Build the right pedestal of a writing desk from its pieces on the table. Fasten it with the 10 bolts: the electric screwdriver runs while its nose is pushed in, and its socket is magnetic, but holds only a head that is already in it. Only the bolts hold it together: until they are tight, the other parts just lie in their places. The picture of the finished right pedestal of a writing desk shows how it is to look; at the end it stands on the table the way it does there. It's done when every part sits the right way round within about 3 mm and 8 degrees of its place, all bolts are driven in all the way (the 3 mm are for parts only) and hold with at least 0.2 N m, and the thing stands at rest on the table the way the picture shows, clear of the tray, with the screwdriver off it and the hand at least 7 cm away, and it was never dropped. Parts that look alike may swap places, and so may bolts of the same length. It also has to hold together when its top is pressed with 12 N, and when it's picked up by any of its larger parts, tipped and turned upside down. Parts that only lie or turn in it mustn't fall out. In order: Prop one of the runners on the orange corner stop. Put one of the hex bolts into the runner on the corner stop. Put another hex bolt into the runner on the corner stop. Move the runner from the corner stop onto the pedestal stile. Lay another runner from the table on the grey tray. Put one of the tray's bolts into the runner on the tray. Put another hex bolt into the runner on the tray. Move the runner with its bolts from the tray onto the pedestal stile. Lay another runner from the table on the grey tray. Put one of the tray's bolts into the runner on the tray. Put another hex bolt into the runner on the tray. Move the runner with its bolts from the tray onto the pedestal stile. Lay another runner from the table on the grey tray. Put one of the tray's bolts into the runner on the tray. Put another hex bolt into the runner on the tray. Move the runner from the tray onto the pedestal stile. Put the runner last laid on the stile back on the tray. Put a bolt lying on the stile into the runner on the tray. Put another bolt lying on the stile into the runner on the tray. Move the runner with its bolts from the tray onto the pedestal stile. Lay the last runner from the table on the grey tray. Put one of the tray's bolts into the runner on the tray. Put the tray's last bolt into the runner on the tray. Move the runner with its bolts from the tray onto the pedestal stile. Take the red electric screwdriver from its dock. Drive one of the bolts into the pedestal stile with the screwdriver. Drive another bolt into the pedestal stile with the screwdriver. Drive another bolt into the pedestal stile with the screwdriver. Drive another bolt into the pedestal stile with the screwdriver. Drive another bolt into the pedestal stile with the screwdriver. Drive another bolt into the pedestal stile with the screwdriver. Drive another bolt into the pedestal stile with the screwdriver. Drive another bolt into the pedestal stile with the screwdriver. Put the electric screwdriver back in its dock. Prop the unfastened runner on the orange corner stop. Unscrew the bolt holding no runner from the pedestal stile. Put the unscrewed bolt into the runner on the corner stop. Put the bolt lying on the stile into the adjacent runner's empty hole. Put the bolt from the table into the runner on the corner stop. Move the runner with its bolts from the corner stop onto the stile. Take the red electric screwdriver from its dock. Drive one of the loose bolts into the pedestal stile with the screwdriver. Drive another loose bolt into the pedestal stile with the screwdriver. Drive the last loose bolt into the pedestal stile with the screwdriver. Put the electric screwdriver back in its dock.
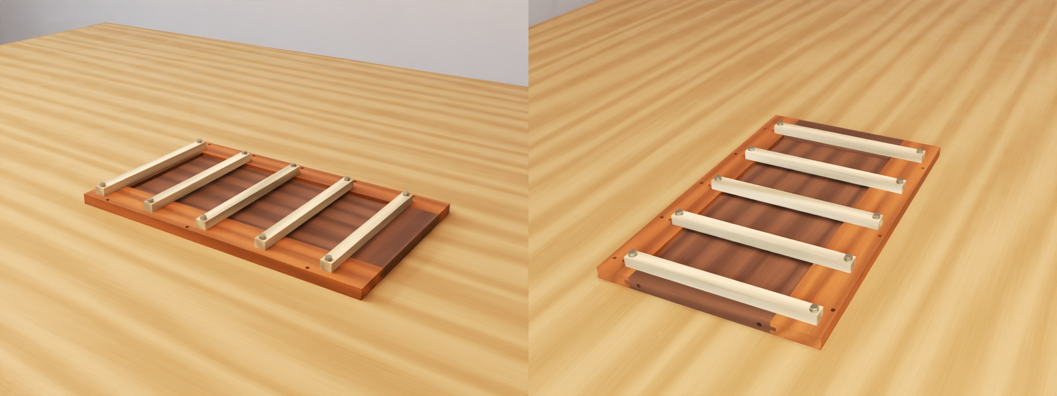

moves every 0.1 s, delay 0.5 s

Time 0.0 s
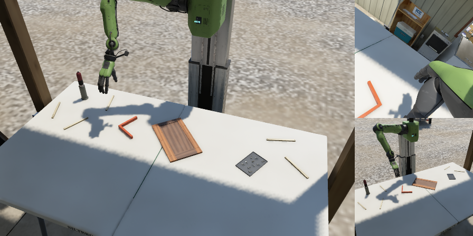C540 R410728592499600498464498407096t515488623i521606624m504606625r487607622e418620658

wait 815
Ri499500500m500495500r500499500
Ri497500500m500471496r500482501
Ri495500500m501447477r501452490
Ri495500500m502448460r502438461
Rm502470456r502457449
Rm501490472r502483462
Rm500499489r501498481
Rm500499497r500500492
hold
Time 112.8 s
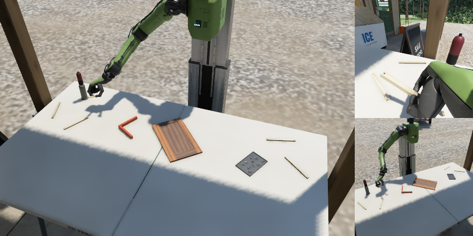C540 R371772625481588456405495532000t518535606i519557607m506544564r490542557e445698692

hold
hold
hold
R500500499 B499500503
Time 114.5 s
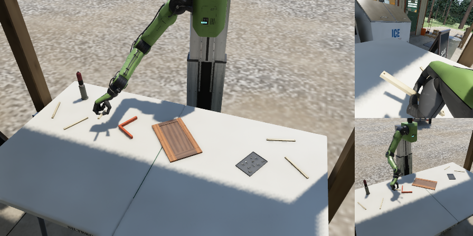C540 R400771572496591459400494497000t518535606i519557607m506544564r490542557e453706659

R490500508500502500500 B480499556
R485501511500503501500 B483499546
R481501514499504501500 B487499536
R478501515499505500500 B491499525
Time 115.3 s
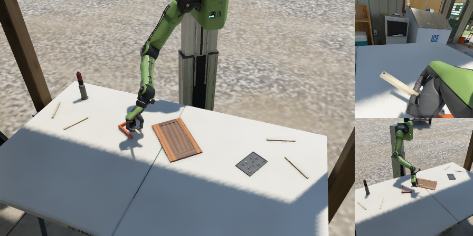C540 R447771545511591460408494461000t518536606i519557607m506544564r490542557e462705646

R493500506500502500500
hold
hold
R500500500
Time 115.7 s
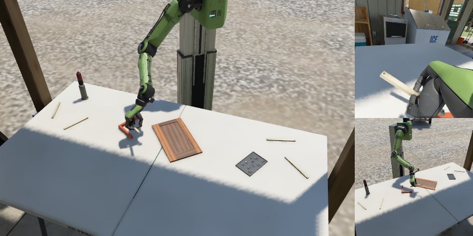C540 R442771550509591459407492464000t518536606i519557607m506544564r490542557e458702649

hold
hold
hold
B500500500
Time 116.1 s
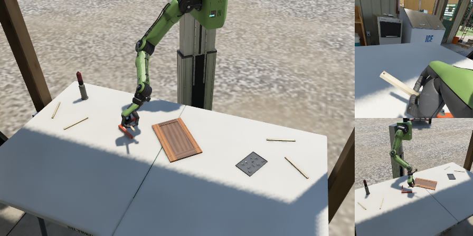C540 R438771553507591459406492467000t518536606i519557607m506544564r490542557e456700650

hold
R499500502501500501500
R497499506503500502500
R494499512505500504500
R491500518508501506500
R488500523510502508500
R488500527512504509500
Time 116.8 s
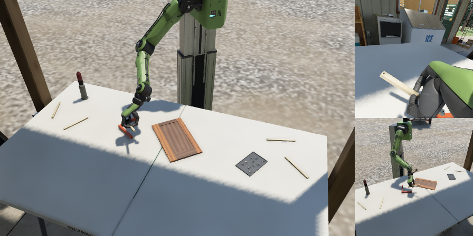C540 R437772553506591459406492467000t518536606i519557607m506544564r490542557e456700650

R488500528513505509500
R488500527513506508500
R489504526512508506500
R490514525512510504500
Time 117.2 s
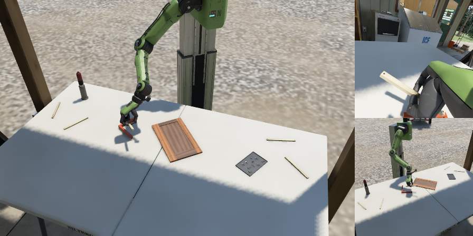C540 R433772561497595469406487467000t518536606i519557607m506544564r490542557e453698653

R491522521510511501500
R494529514505508497500
R496529508500505495500
R499523504498503496500
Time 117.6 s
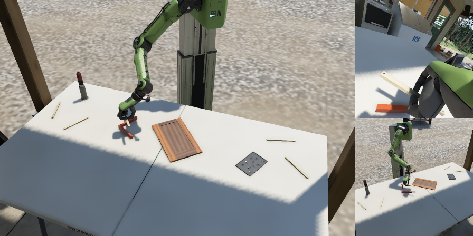C540 R427772574484598488405481473000t518536606i519557607m506544564r490542557e452698654

R501514502498502497500
R501506501
hold
hold
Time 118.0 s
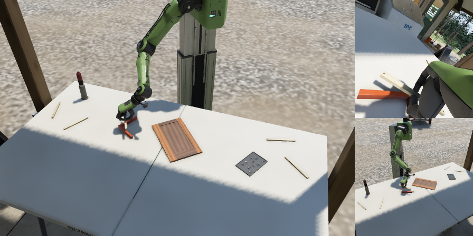C540 R424784581486599499402486484000t518536606i519557607m506544564r490542557e458703652

hold
hold
hold
hold
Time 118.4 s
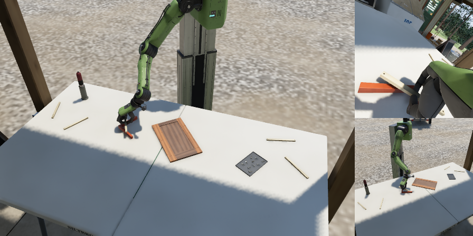C540 R424788582489599497402488486000t518536606i519557607m506544564r490542557e460705652

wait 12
R500502500500499500500
R500505500500499499500
R500508500500499499500
R500508500500499499500
R500505500
R500502500500500500500
hold
hold
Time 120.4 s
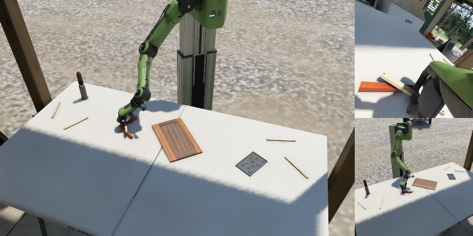C540 R424789582490599497402489485000t518536606i519557607m506544564r490542557e461705651

hold
hold
hold
hold
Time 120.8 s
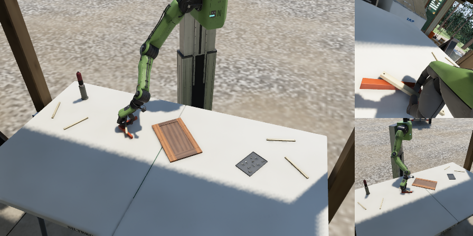C540 R424791582491600497402491484000t518536606i519557607m506544564r490542557e462706650

R500500500500500500500
hold
R500501500
hold
R500501500
R500501500
hold
R501501500500500500500
hold
R500501500
hold
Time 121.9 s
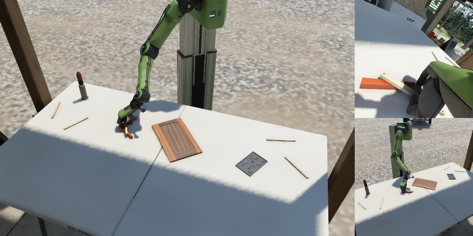C540 R424792582491600497402491484000t518536606i519557607m506544564r490542557e462706650

hold
R500500500
hold
hold
hold
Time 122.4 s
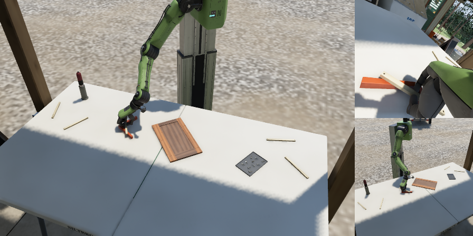C540 R424792582491600497402491484000t518536606i519557607m506544564r490542557e462706650

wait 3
Rt500502499i500498499
Rt500501500i500499500
Rt500499500i500501500
Rt500497501i500503500
hold
Rt500499500i500501500
Rt500498499i499503500m500499503r500499503
Ri499503500m500500506r500499505
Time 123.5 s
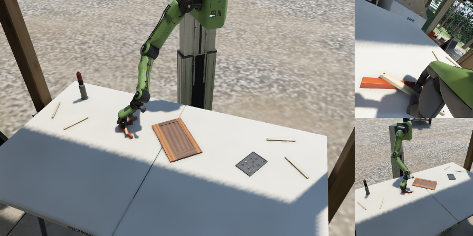C540 R424792582491600497402491484001t518535606i518557607m506544564r490542557e462706650

Rt500498500m500499507r500499505
Rm500500506r500499505
Ri500501500m500500502r500499504
R500499500m500500502
